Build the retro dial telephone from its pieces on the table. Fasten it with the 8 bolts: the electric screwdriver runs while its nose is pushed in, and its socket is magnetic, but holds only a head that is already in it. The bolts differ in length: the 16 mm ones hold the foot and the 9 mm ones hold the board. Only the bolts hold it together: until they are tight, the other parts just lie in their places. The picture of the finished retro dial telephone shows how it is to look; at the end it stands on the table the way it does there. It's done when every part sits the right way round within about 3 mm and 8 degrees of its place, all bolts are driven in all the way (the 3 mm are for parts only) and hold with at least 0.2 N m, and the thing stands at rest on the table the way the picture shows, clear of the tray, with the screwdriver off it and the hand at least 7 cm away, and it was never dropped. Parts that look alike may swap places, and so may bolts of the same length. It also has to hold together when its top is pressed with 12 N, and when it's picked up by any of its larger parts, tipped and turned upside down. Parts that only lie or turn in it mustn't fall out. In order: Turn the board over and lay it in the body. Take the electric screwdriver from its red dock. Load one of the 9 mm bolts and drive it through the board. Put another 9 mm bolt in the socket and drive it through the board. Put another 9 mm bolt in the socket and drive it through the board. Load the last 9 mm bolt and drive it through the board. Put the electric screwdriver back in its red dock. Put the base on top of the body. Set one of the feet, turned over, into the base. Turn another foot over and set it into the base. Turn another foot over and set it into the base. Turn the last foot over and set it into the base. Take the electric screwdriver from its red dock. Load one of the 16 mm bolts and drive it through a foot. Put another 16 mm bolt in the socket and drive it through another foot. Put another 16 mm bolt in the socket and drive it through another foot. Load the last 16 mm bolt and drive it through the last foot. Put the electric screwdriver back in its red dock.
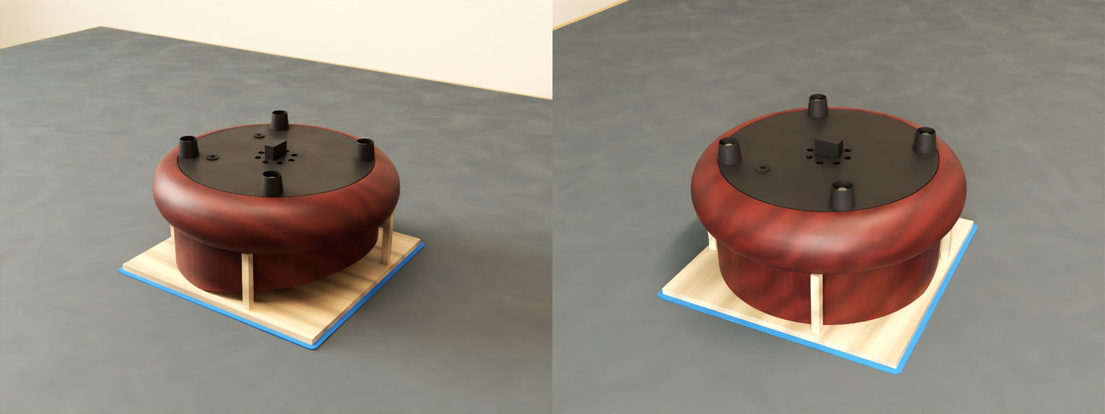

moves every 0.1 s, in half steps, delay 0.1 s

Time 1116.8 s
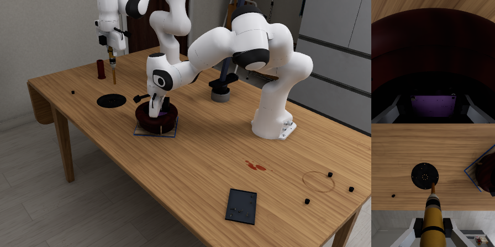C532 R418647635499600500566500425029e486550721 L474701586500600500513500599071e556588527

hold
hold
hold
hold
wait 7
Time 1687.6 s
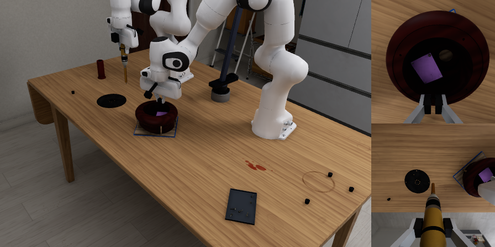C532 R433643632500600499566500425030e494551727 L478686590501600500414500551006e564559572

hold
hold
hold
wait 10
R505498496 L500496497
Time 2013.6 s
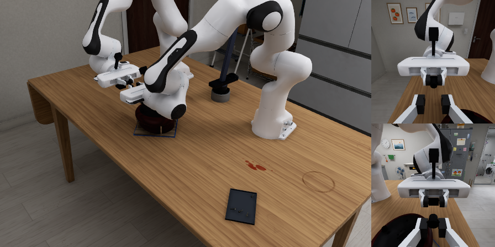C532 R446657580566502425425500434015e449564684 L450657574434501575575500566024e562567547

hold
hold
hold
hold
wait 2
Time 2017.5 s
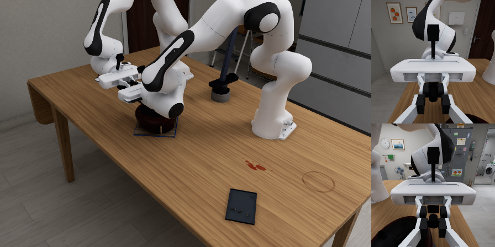C532 R448657578566502425425500434015e449564683 L448657577434501575575500566024e561568547

hold
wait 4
L500498500500500500495
hold
hold
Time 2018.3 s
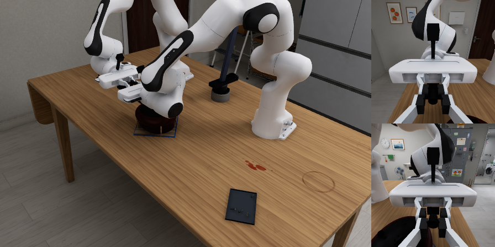C532 R448657578566502425425500434015e449564683 L448658578434501575575500566024e561568547

L500502500500500500495
L500500500500500500495
L500500500500500500495
L500500500500500500495
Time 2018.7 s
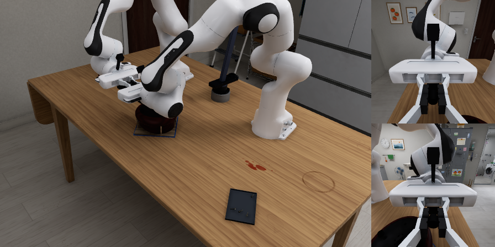C532 R448658578566502425425500434015e449564683 L448658578434501575575500566014e561568547

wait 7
R500500500500500500515
R500500500500500500512
hold
hold
hold
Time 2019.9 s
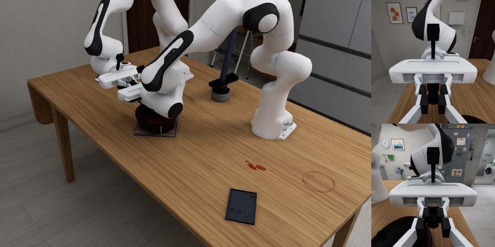C532 R448658578566502425425500434027e449564683 L448658578434501575575500566014e560568547

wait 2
R495500506
R490500513
R485500516
R486500515
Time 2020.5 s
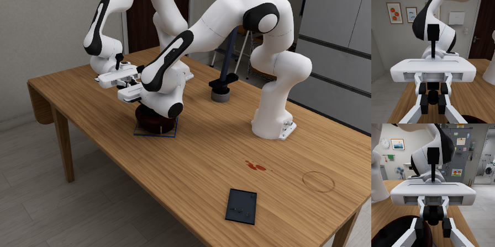C532 R447658579566502425425500434027e449564684 L448658578434501575575500566014e560568547

R490502510
hold
R500500500
hold
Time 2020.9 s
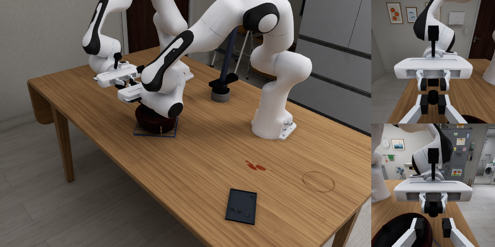C532 R445658581566502425425500434027e448564685 L448658578434501575575500566014e560568547

hold
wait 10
R493500508 L503500498498500501500
R477498522501500504500 L513502488492500503500
R460494543501500514529 L522504479478502507500
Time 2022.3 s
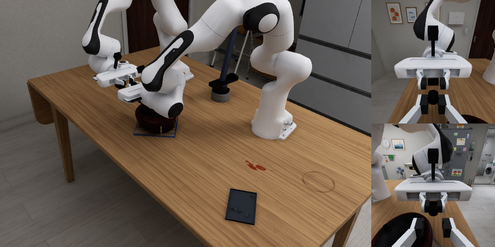C532 R444658582566502425425500434027e448563685 L448658577434501575575501566014e561568547

R448492561501498532500 L529508478457504512500
R443492575502496543500 L531510484439508518500
R439490583503494550500 L530512487428512521500
R440490587504490552500 L529514488424516522500
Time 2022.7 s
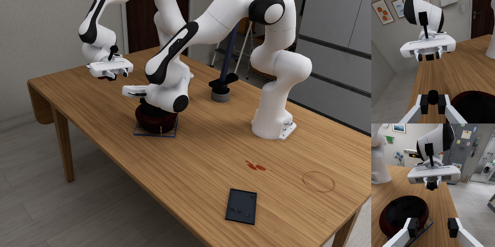C532 R433656596564518426428483433051e453559692 L454660573436519574576531557014e565563552

R443490590505488554500 L531516492423522520500
R448490591506486551500 L531516494424528519500
R448488591507484550500 L532516496425532516500
R449488593507482550500 L532518499426538515500
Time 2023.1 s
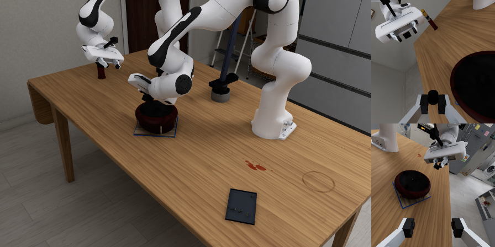C532 R421654615559544432445461427056e463553701 L461663571443548566574565516014e570558562

R451488594507480550500 L533518500430542513500
R452490596510478547500 L531520502431546512500
R451490594512476546500 L531520502434550509500
R450492597512472546500 L530522503436554505500
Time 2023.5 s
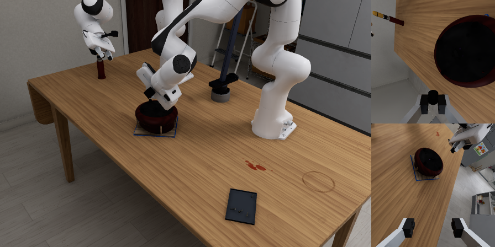C532 R411651635549566443472450418056e473550708 L467666571455573552562567459014e574555569

R452492596514470545500 L528524504441558502500
R453492598514470542500 L526526505444562499500
R455490596516470541500 L527528502446564495500
R455492601517468540500 L525528504451566492500
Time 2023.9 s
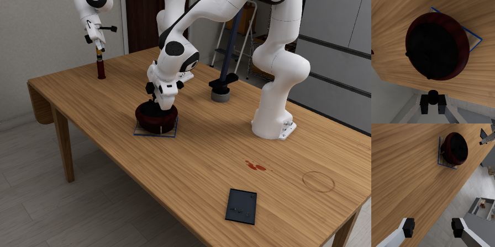C532 R401649655535584459505454411056e481549713 L473671571473591532533540414014e575554573

R457492600519466538500 L524528502456568488500
R458496601519466536500 L522530503461568484500
R458496601522466533500 L520530500464564482500
R461498604524464532500 L519534498472552483500
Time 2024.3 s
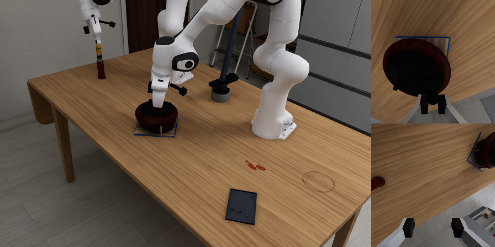C532 R393648677519595477538471412056e487549716 L478678572493599510488509401014e574555573

R463498605526464531500 L514536499486528491500
R468502604523466528500 L511536502
R471508602520474520500 L506532501
R477514597514484512500 L502524499
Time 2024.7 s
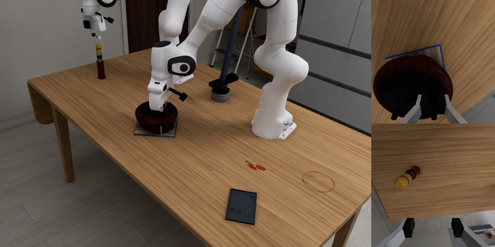C532 R386648698503600495562495422056e492550718 L481685572500600501470501405014e569557571

R485518586 L500512500
R492522566
R496528538501500502500
R498526514 L500500500
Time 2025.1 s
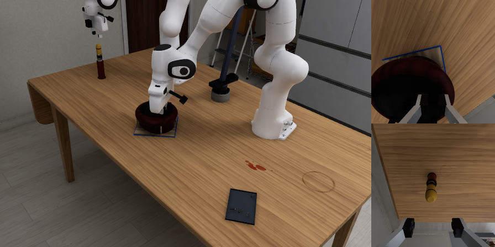C532 R383652714499600500566500425056e491550719 L481687571499600501470501404014e567558570

R500516503
hold
R500500500
hold
hold
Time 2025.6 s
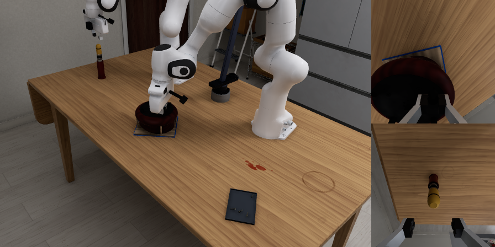C532 R383654715499600500566501425056e489550719 L481687571499600501471501404014e567558570

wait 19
L500504500
L499508498
L499510498
L500508500
L500508500
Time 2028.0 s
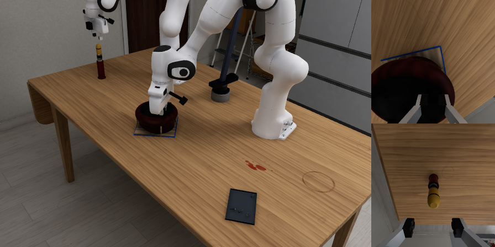C532 R383654715499600500566501425056e489550719 L481689571500600501470501404014e566558569

L500508500
L500506500
hold
hold
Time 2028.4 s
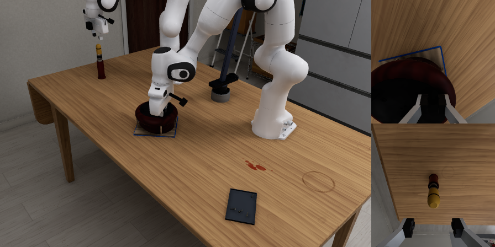C532 R383654715499600500566501425056e489550719 L481690571500600502471501404014e565559568

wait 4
L500502500
L500504500
L500506500
hold
L500506500
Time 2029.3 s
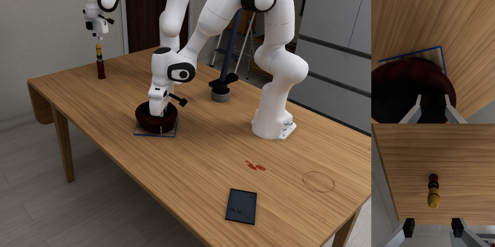C532 R383654715499600500566501425056e489550719 L481690571499600502470501404014e565559568

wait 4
L500506500500500500514
L500506500500500500510
hold
hold
hold
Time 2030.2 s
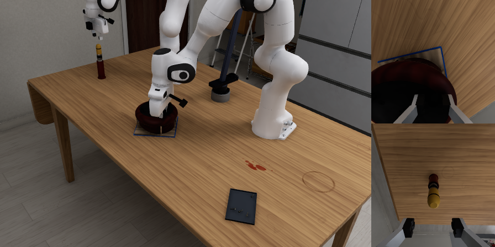C532 R383654715499600500566501425056e489550719 L481691571500600502470502404024e564559568

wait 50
R500502500
R500520500
R500540497
R500552497
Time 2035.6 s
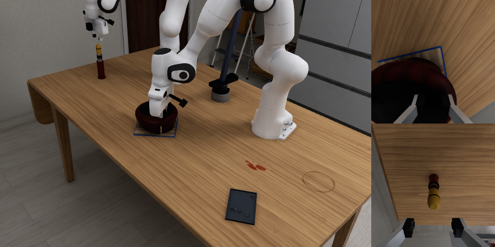C532 R383657715499600500566501425056e488550719 L481691571499600502470501404024e564559568

R499548498
R502546499
R502540499
R500534500
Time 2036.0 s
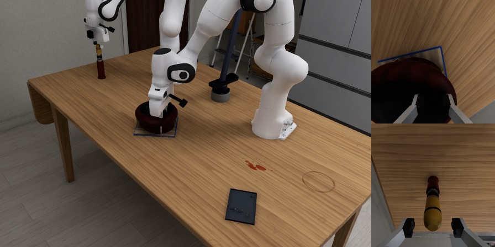C532 R383667715499600500566501425056e481549718 L481691571499600502470501404024e564559568

R501528502
R501524502
R500518500
R500512500
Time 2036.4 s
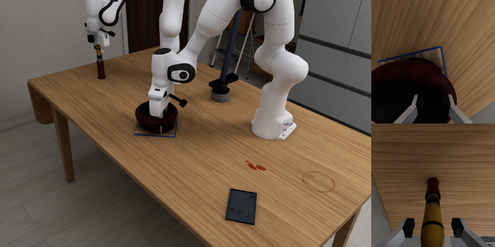C532 R383673715499600500566501425056e476550717 L481691571499600502470501404024e564559568

hold
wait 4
R499500498500500500460
R499500498500500500460
R500500500500500500460
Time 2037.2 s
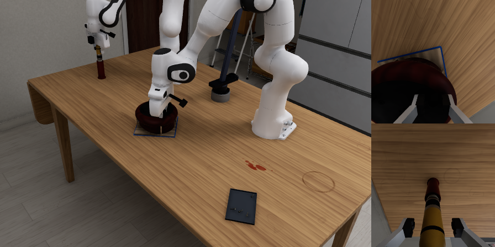C532 R383674715499600500566501425056e474550717 L481691571499600502470501404024e564559568

R500500500500500500460
R500500500500500500464
hold
hold
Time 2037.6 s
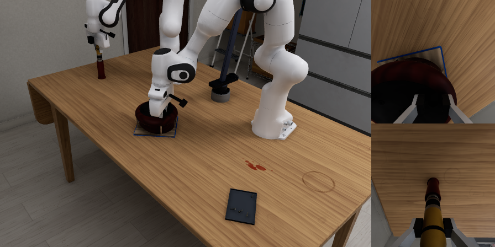C532 R383674715499600500566501425030e474550717 L481691571499600502470501404024e564559568

hold
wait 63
L500494500
L502478499
L507466490500502500500
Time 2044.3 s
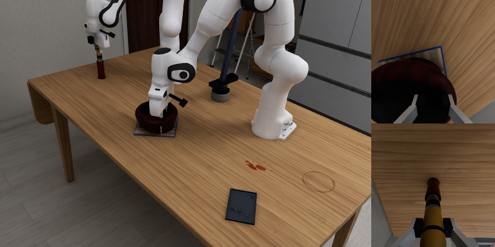C532 R383674715499600501566501425030e474550717 L481690571499600502470501404024e564559568

L521464472500506500500
L536470451500514500500
L550476433500526500500
L559482421502536499500
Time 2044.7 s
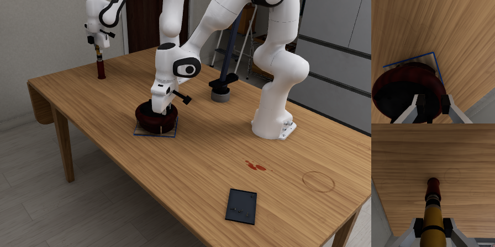C532 R383674715499600501566501425030e474550717 L486683564499600502463501407024e572555571

L562486416502540499500
L562490416500540500485
L563494413500540500500
L561496414500540500500
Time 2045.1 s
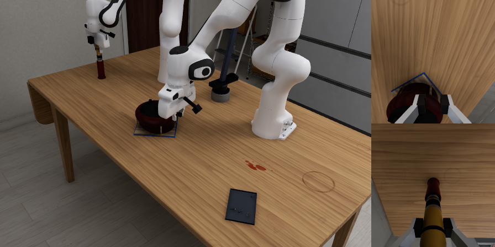C532 R383674715499600501566501425030e474550717 L499681546500600502437502422014e581552573

L563500413500540500500
L564502415500540500500
L564504415500540500500
L562504416500540500500
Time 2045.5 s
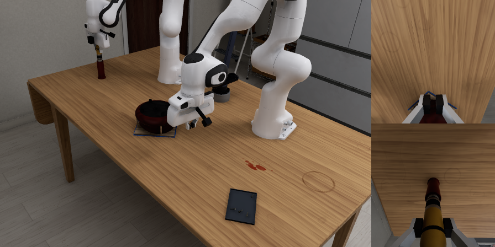C532 R383674715499600501566501425030e474550717 L512681528500600503417502444008e585551572

L564508415500540500500
L563510413500540500500
L564510415500540500500
L564512415500540500500
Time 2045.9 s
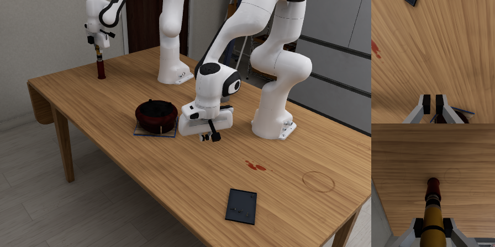C532 R383674715499600500566501425030e474550717 L525682510501600504404502472008e587552568

L564514415500540500500
L564516415500540500500
L561516414500540500500
L562518416500540500500
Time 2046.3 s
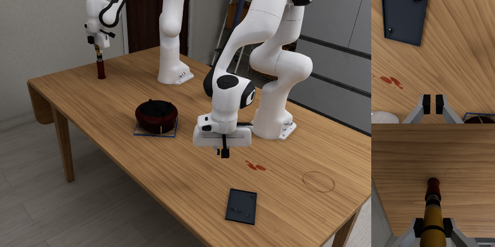C532 R383674715499600500566501425030e474550717 L539685492501600504400501502008e587553560

L562522416501540502500
L562526419501536502500
L560530420500530500500
L558532424500522500500
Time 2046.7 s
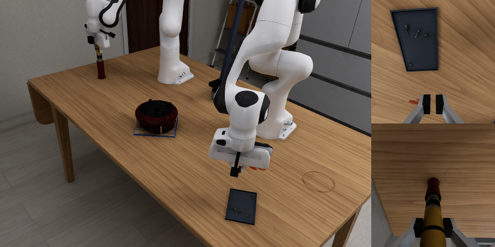C532 R383674715499600500566501425030e474550717 L552690474502600505405500530008e586557549

L551534432498512501500
L539534446
L520534467
L509528486
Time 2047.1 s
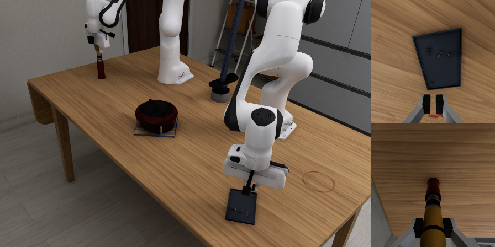C532 R383674715499600500566501425030e474550717 L561697461502600505408500538008e587563537

hold
hold
hold
hold
